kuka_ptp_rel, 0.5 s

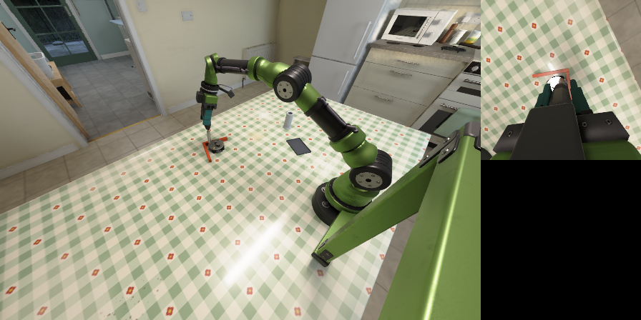R joints -13 53 -12 46 0 90 -95, 590 136 159, 10 28 -95, 93 -36 -1, 37. Camera 38 445 547, 50 -47 -73, -69 -73 0

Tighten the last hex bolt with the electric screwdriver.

PTP_REL {A1 0.41, A2 -0.61, A3 0.21, A4 1.89, A5 0.50, A6 -1.41, A7 -0.37}
GRIP(0.0)
